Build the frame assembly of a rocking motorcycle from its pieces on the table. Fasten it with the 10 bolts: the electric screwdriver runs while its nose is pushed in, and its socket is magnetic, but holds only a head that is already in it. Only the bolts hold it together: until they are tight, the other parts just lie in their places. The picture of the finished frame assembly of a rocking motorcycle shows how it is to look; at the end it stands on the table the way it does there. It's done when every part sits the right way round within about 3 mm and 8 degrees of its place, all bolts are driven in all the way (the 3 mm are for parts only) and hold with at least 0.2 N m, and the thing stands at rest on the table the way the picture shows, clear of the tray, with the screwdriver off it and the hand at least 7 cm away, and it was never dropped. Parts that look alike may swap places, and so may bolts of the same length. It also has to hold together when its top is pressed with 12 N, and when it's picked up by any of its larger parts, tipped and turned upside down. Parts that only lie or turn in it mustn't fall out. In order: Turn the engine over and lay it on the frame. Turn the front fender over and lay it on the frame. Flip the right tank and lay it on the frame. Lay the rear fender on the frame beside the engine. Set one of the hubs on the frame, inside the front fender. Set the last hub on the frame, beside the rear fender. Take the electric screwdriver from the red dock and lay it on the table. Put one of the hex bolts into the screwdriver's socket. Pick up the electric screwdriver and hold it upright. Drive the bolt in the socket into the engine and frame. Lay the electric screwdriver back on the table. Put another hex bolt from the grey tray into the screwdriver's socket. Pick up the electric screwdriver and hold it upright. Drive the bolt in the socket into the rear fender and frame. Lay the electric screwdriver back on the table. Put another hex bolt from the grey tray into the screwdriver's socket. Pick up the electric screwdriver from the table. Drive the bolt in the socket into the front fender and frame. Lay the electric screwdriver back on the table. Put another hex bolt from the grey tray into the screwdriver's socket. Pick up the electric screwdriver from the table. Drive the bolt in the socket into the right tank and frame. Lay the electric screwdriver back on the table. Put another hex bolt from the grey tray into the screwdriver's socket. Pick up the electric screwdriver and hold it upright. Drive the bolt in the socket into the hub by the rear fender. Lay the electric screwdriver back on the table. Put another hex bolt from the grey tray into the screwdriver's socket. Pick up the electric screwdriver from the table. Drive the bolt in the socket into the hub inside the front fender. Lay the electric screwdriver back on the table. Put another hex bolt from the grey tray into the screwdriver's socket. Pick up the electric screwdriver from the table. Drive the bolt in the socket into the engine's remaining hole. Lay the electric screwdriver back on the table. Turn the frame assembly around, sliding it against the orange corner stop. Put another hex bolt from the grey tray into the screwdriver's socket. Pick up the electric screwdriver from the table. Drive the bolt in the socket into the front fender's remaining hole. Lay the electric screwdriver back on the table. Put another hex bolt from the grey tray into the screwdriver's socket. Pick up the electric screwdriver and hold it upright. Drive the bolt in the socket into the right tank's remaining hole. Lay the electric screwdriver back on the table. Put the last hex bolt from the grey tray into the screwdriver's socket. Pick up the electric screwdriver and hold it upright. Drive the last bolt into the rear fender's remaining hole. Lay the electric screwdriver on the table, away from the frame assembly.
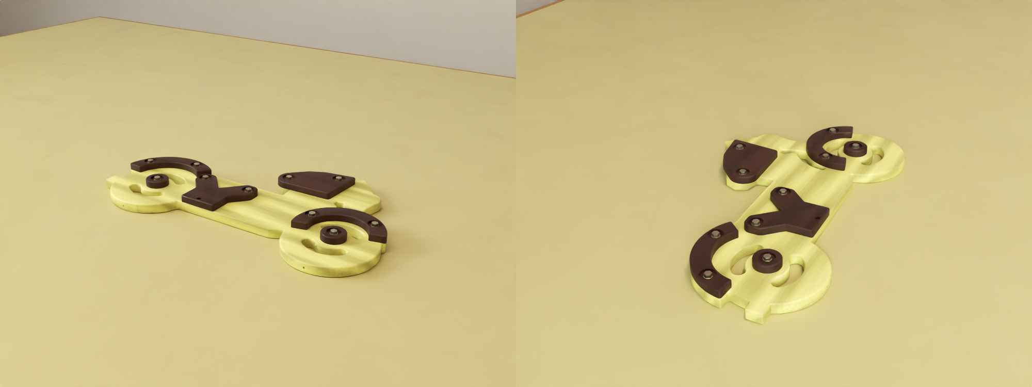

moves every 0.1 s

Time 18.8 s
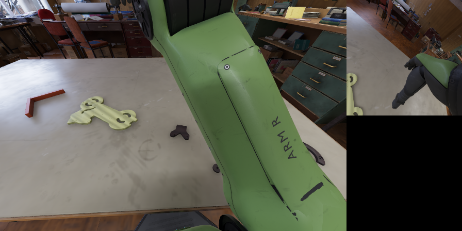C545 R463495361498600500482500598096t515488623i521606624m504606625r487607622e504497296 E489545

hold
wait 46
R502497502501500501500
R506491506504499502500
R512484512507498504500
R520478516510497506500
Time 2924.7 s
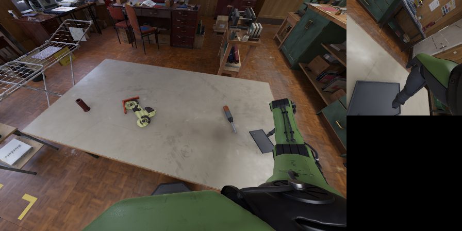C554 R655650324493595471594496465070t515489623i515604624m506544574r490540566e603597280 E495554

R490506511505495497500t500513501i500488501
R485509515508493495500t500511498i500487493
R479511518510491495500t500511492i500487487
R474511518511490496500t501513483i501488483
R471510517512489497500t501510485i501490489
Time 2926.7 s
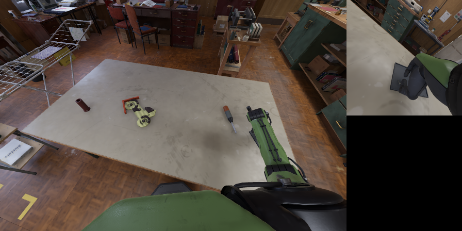C554 R635661337505600501599495489001t518534605i518559608m506543572r490540565e598610266 E495554

hold
Ri500501500
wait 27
R500503502500500501500t500505501i501495500
R500508508501500502500
R500513511502500503500t500504500i500495500
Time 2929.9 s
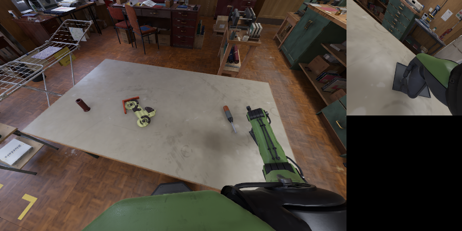C554 R635663339503600501599497489000t518538607i519556608m506543574r490540566e597610267 E495554

R500515508502499503500i500495500
R500513503
R500506499499500501500t500503500
R499501497t500504500i500498499
R499500496498501500500
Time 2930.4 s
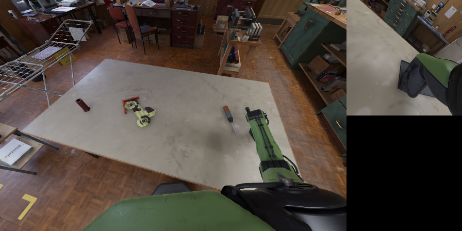C554 R635668340500600501599500490000t518541607i519553609m506543574r490540566e595611270 E495554

R499500495497501500500t500501499i501496498
R500500495497500500500t500503497i501494496m500500497r500500497
R499500495497500500500
R499500495497500500500t501504497m500500497r500500497
R499499495497500500500m500500497r500500497
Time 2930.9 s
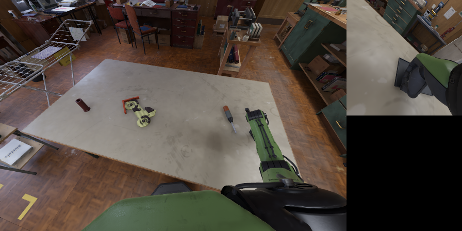C554 R635668337500600496599500489000t518540606i519551607m506543570r490541562e595611269 E495554

R500499495497500500500m500500497
R500497496m500500497r500500497
R500491496499501499500m500500497r500501497
R499486491498501497500m500500497
R499484482497501495500m500500497r500501497
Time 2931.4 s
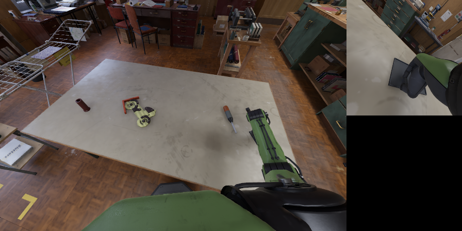C554 R635664335502600493599497488000t518540606i519551607m506543566r490541558e597610267 E495554

R498486476497501494500r500501498
R498488478498501495500m500501498
R498492485499500497500r500501499
R499496494499500499500m500501499
hold
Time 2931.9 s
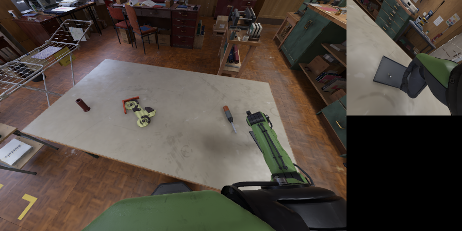C554 R634659326509599490599489488000t518540606i519551607m506544563r490543556e601610259 E495554

hold
R499500500500500500500
hold
hold
R500500500
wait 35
R500498500
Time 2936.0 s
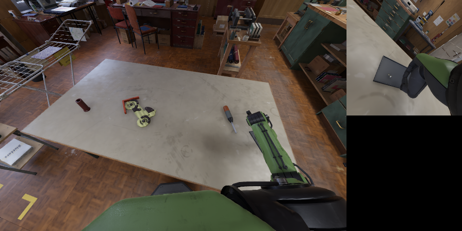C554 R634659326509599490599490488000t518540606i519551607m506545563r490543556e601610259 E495554

R500492500500500499500
R499485500499500498500
R499481500499500498500
R499481500499500498500
R500488500
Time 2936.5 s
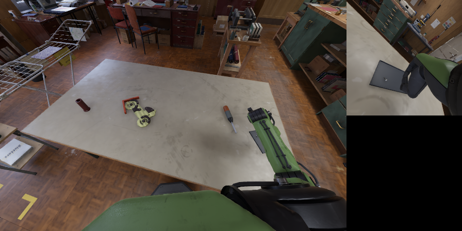C554 R634651326512599489598486488000t518540606i519551607m506545563r490543556e603608260 E495554

hold
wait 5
Ri501496500
Rt501504494i500494508m500500502r500500501
Rt501506483i498495515m500500504r500499504
Rt501505479i498501515m500500506r500499505
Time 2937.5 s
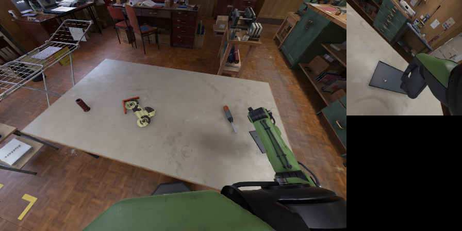C554 R634651326512599488598486488000t519545595i518548621m506545566r490542558e603608260 E495554

Rt502501483i499499507m500499505r500499505
Rt501499492i499502502m500500503r500499506
Rt502499495i500498499m500500502r500499505
Rt501500496m500500502r500499504
Rm500499505
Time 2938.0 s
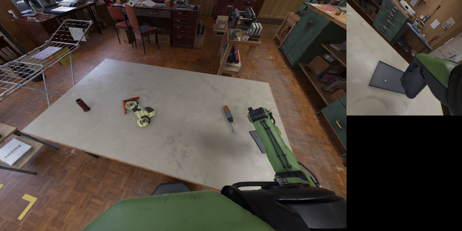C554 R634651326512599488598486488000t521544581i517548624m506544571r490540566e603608260 E495554

hold
hold
R500500500501501500500
R501500501503503499500
R502501502506505499500
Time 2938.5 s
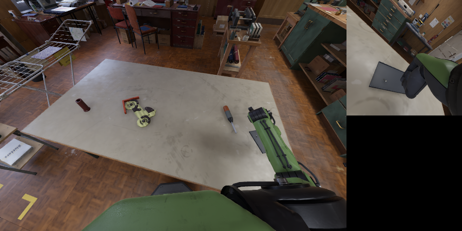C554 R635651326513599491598486485000t521544580i517548624m506543575r490540566e603608260 E495554

R503502503509507498500
R503503503511508497500
R503504503512509497500
R503505504512509498500
R503510503508506499500
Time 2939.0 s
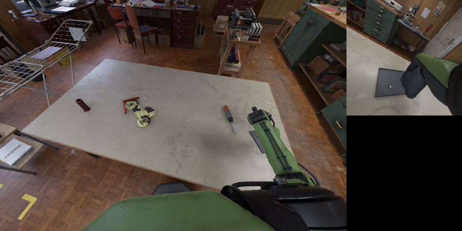C554 R636653329516598508594487468000t521544580i517548624m506543575r490540566e603608259 E495554

R502515501505503501500
R501511500
R500504500
hold
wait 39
R502505504501500501500
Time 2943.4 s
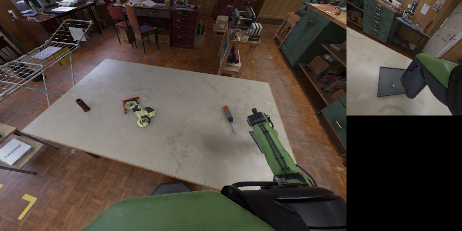C554 R637657329516598511593489466000t521544580i517548624m506543575r490540566e602609258 E495554

R504511508501500502500
R504515509501500503500
R502515506501499503500
R500510503
R498504501501498500500
